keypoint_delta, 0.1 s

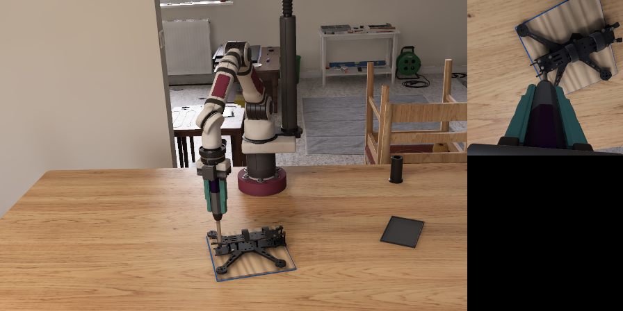R -83 671 1260, 0 100 0, 94 0 -34, 28. Camera 830, -2 38 92, 100 6 0

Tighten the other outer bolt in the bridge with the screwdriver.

R500502500527501490474501509
